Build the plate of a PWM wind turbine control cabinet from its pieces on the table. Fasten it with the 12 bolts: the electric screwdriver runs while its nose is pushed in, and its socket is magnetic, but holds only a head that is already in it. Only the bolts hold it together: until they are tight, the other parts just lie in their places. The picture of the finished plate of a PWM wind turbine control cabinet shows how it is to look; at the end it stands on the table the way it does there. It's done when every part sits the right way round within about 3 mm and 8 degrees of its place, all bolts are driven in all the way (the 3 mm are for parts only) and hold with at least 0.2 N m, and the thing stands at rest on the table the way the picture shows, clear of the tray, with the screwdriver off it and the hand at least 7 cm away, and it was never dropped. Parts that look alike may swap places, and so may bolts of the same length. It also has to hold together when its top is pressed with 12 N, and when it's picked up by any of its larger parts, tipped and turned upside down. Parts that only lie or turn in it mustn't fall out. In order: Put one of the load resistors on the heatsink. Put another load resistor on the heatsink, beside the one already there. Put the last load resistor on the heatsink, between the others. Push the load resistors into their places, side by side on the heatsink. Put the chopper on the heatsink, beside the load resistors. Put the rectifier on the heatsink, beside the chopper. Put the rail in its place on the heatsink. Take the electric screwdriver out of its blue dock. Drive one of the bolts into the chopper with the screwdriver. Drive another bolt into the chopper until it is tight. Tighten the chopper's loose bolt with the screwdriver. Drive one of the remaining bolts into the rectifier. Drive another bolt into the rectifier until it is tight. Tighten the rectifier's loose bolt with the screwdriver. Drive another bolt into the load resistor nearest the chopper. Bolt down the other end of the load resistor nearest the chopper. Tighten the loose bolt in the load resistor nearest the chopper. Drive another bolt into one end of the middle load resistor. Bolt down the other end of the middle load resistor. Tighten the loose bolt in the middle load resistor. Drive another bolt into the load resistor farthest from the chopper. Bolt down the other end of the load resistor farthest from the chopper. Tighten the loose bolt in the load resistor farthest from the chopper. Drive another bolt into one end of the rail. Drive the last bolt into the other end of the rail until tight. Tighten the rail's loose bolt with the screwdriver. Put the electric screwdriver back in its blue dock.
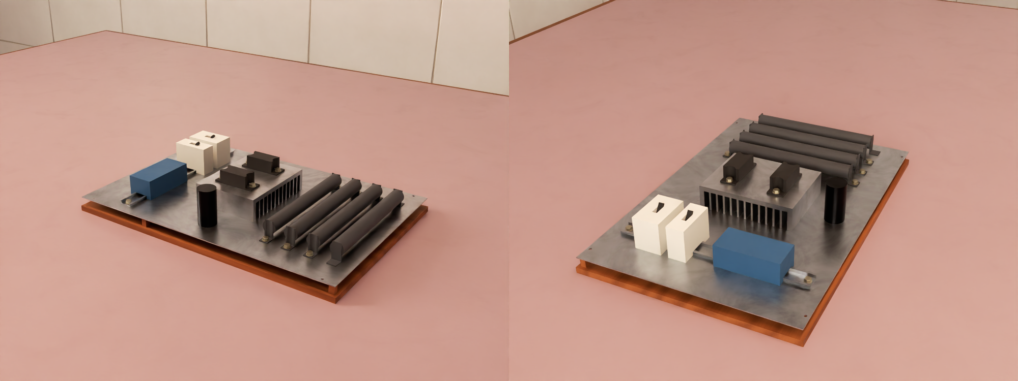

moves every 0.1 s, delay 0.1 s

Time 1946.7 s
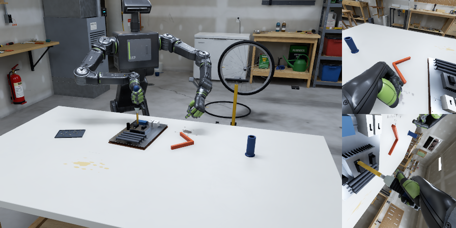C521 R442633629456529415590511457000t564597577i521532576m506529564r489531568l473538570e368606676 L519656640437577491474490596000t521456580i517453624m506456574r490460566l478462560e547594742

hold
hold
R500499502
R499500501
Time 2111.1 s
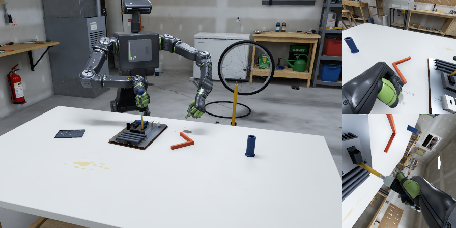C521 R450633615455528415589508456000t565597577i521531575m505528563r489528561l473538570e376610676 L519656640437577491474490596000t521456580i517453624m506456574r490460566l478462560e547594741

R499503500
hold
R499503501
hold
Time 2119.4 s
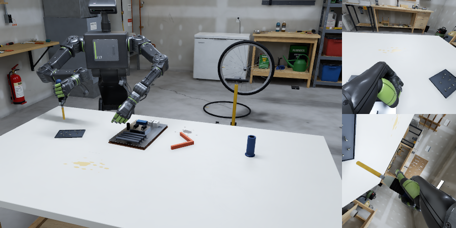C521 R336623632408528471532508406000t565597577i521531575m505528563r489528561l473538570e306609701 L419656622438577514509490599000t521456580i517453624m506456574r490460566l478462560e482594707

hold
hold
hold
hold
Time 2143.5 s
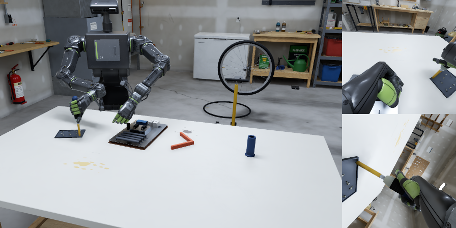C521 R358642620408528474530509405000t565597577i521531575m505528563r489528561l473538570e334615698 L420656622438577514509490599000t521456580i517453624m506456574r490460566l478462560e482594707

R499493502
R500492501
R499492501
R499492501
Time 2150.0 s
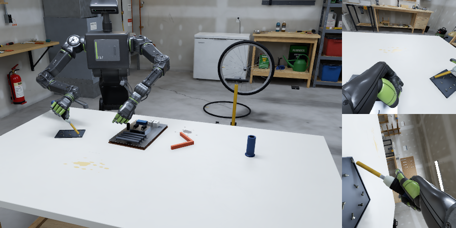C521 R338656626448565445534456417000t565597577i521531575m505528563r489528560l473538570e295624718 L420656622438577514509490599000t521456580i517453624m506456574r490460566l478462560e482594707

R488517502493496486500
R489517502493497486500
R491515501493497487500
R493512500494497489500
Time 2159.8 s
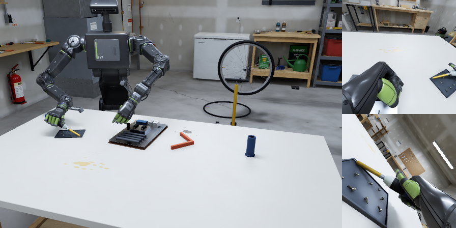C521 R334672627474579445512446417000t565597577i521531575m505528563r489528560l473538570e291628727 L420656622438577514509490599000t521456580i517453624m506456574r490460566l478462560e482594707

R501499502503502500500
R501499501503502500500
R501500500
R501500500503502500500
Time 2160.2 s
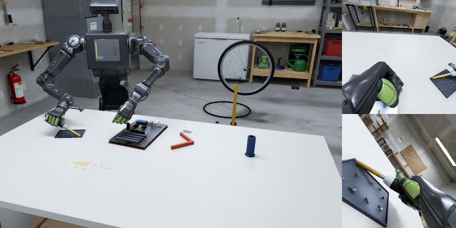C521 R334673628473582449509450414000t565597577i521531575m505528563r489528560l473538570e291628726 L420656622438577514509490599000t521456580i517453624m506456574r490460566l478462560e482594707

R500500501505503499500
R500500502507504499500
R500500503507505499500
R500500503507505499500
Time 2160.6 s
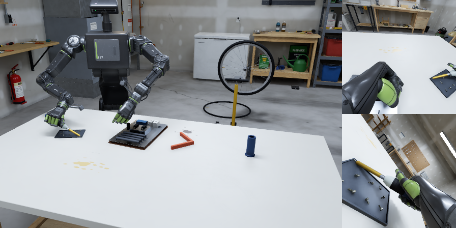C521 R334673628474586456506456410000t565597577i521531575m505528563r489528560l473538570e292627725 L420656622438577514509490599000t521456580i517453624m506456574r490460566l478462560e482594707

R500500503507505499500
R500499503505504500500
hold
R500499501501501501500
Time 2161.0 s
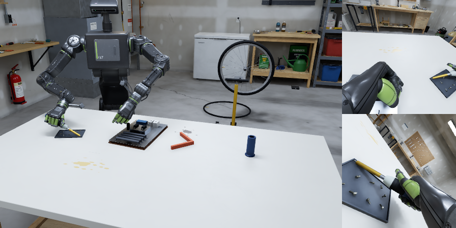C521 R334674630474590465500464407000t565597577i521531575m505528563r489528560l473538570e293627723 L420656622438577514509490599000t521456580i517453624m506456574r490460566l478462560e482594707

hold
hold
hold
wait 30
R500499501503502500500
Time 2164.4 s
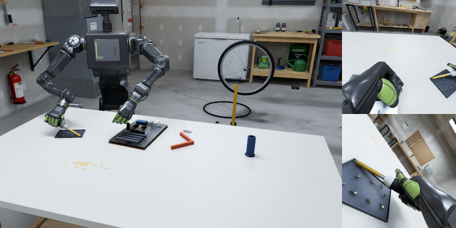C521 R334674630474590466500465406000t565597577i521531575m505528563r489528560l473538570e293627723 L420656622438577514509490599000t521456580i517453624m506456574r490460566l478462560e482594707

R501499502506504499500
R501499503508505499500
R501499503508505499500
R501500502507504499500e506496491
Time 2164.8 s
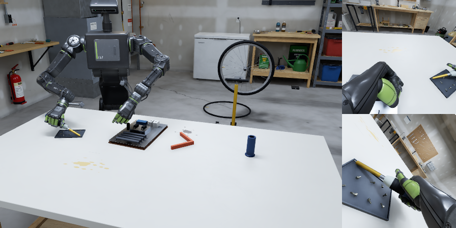C521 R335674631475593474495472404000t565597577i521531575m505528563r489528560l473538570e294626721 L420656622438577514509490599000t521456580i517453624m506456574r490460566l478462560e482594707

R500500502506504499500
R500498503505503500500
R500498504504503501500
R501498503503503500500
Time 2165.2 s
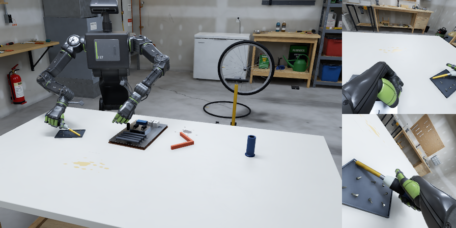C521 R335674632477596483491480402000t565597577i521531575m505528563r489528560l473538570e295625719 L420656622438577514509490599000t521456580i517453624m506456574r490460566l478462560e482594707

R501499502503502500500
R501499501503502500500
R500499501503502500500
R500499501504502500500
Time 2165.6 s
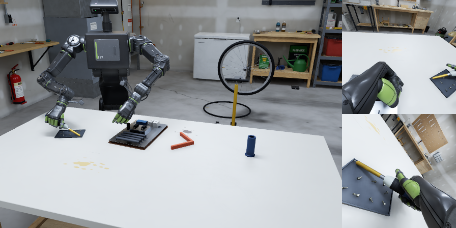C521 R335674633477597488487485402000t565597577i521531575m505528563r489528560l473538570e296625718 L420656622438577514509490599000t521456580i517453624m506456574r490460566l478462560e482594707

R500499502505503500500
R500499503506504499500
R500499503507504499500
R501499503508505499500r500502496
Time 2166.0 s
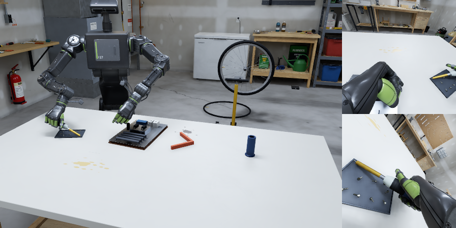C521 R335674634479598496484492402000t565597577i521531575m505528563r489528560l473538570e297624717 L420656622438577514509490599000t521456580i517453624m506456574r490460566l478462560e482594707

R501499503507505499500
R501498502504503500500
R500498501502501501500
hold
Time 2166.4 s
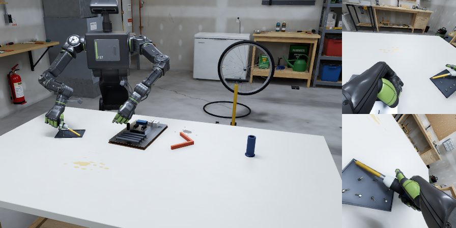C521 R336674635482598506479502402000t565597577i521531575m505528563r489528560l473538570e300624715 L420656622438577514509490599000t521456580i517453624m506456574r490460566l478462560e482594707

hold
hold
R500499501
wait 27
R499497502
R498495503
R497494503
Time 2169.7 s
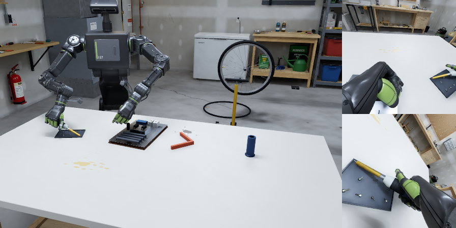C521 R336674635481598506479502402000t565597577i521531575m505528563r489528560l473538570e300624715 L420656622438577514509490599000t521456580i517453624m506456574r490460566l478462560e482594707

R497494502500500500500
R495492502
R494490503
R495492502
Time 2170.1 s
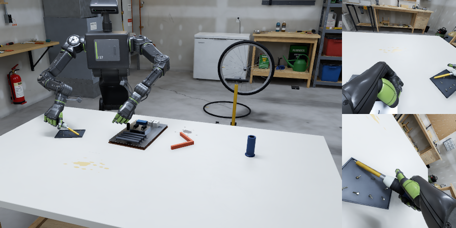C521 R334672636481598507479502402000t565597577i521531575m505528563r489528560l473538570e298623715 L420656622438577514509490599000t521456580i517453624m506456574r490460566l478462560e482594707

R499495501
hold
R501498501499500500500
hold
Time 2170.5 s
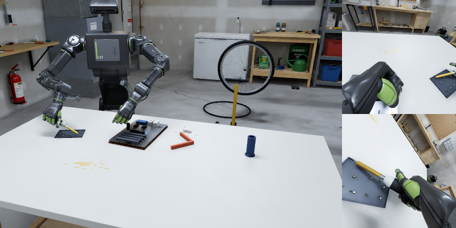C521 R333671636481598507479502402000t565597577i521531575m505528563r489528560l473538570e297622715 L420656622438577514509490599000t521456580i517453624m506456574r490460566l478462560e482594707

hold
hold
hold
hold
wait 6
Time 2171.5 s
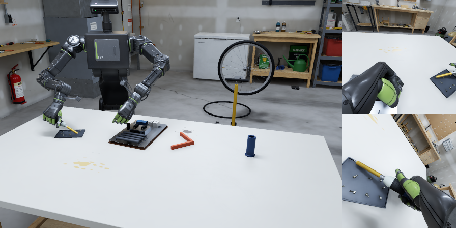C521 R333671636481598506479502402000t565597577i521531575m505528563r489528560l473538570e297623716 L420656622438577514509490599000t521456580i517453624m506456574r490460566l478462560e482594707

hold
hold
hold
hold
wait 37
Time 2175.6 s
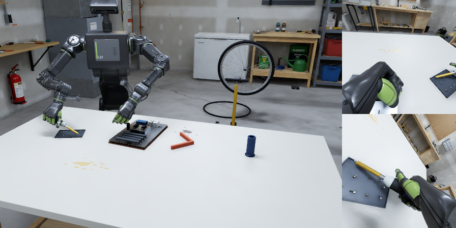C521 R333671636481598506479502402000t565597577i521531575m505528563r489528560l473538570e297623716 L420656622438577514509490599000t521456580i517453624m506456574r490460566l478462560e482594707

hold
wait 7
R500492500500499501500
R500483499499497503500
R500475497498494506500
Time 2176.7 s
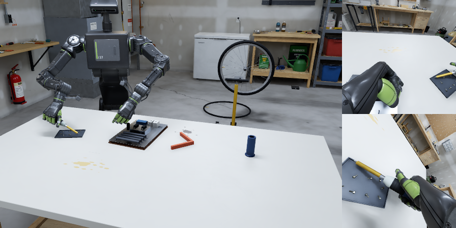C521 R333669636479598506480501402000t565597577i521531575m505528563r489528560l473538570e297622715 L420656622438577514509490599000t521456580i517453624m506456574r490460566l478462560e482594707

R500473497497492510500
R501473496497490512500e498487490
R503475496497489513500
R503476495497489514500
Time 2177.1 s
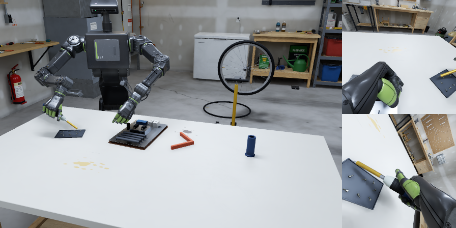C521 R332658634464593498493495400000t565597577i521531575m505528563r489528560l473538570e296618712 L420656622438577514509490599000t521456580i517453624m506456574r490460566l478462560e482594707

R506476495497488514500
R507476495497488513500
R508478497497489513500
R509480498497489513500
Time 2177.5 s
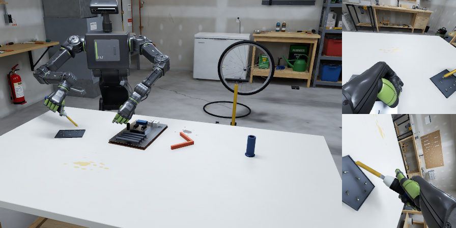C521 R334648631447583486512491401000t565597577i521531575m505528563r489528560l473538570e296614709 L420656622438577514509490599000t521456580i517453624m506456574r490460566l478462560e482594707

R510480498497488513500
R511480498497488513500
R512480499497489513500
R513481500497489513500
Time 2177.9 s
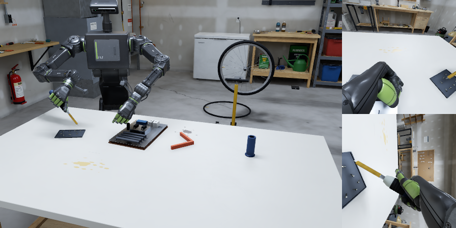C521 R338640629435570472531491405000t565597577i521531575m505528563r489528560l473538570e297610706 L420656622438577514509490599000t521456580i517453624m506456574r490460566l478462560e482594707

R513483501497489513500e503490493
R514483501497488513500
R515484502497488513500
R516485503497489513500
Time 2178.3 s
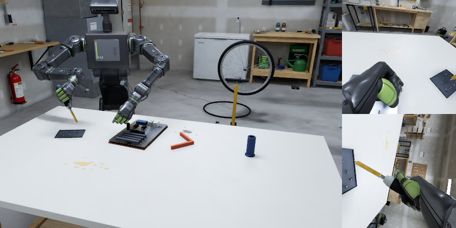C521 R343632628428554456549495413000t565597577i521531575m505528563r489528560l473538570e298606704 L420656622438577514509490599000t521456580i517453624m506456574r490460566l478462560e482594707

R517485504497489513500
R516486506497489513500
R514489506498490512500
R512490506498491510500
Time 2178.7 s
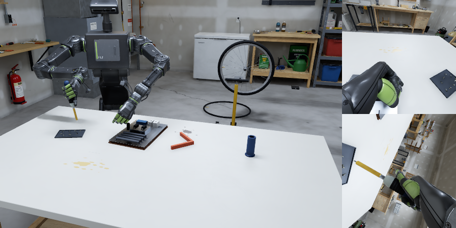C521 R350626629427536442563502422000t565597577i521531575m505528563r489528560l473538570e299604702 L420656622438577514509490599000t521456580i517453624m506456574r490460566l478462560e482594707

R510492505498493508500
R506495504499496505500
R503496502
hold
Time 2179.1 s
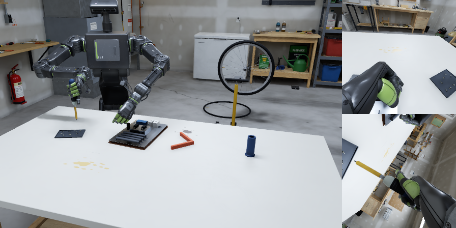C521 R354623630429527435569508428000t565597577i521531575m505528563r489528560l473538570e300603701 L420656622438577514509490599000t521456580i517453624m506456574r490460566l478462560e482594707

hold
hold
hold
hold
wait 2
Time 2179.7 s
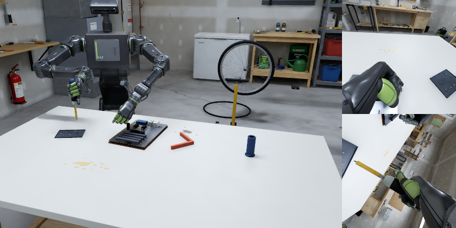C521 R354623630429527435569508428000t565597577i521531575m505528563r489528560l473538570e300602701 L420656622438577514509490599000t521456580i517453624m506456574r490460566l478462560e482594707

B501502502
B503511513
B507524529
B510537544
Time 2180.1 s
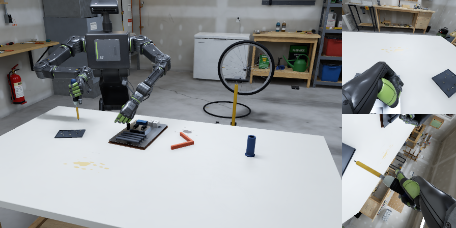C521 R359623629431528433571507430000t565597577i521531575m505528563r489528560l473538570e303602699 L426655622438578512506490599000t521456580i517453624m506456574r490460566l478462560e485594708

B513547555
B514554563
R502498502500500500500 B514555565
B514553562
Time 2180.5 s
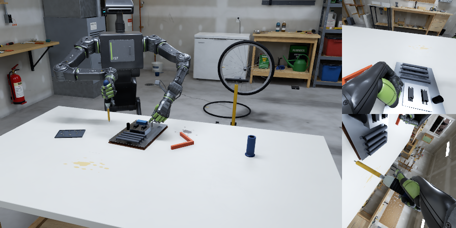C521 R409623622443527422582508443000t565597577i521531575m505528563r489528560l473538570e337602683 L476656627436577501489489599000t521456580i517453624m506456574r490460566l478462560e515594721

B512546554
B509535541
B506522526
B503508511
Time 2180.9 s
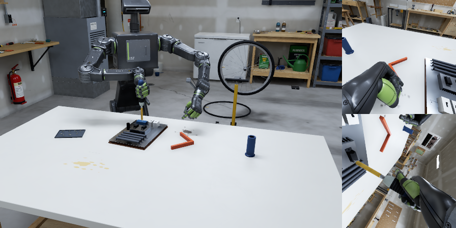C521 R452623625455527415589508455000t565597577i521531575m505528563r489528560l473538570e373602673 L517656639436577492475490596000t521456580i517453624m506456574r490460566l478462560e543594739

R494499499
hold
hold
hold
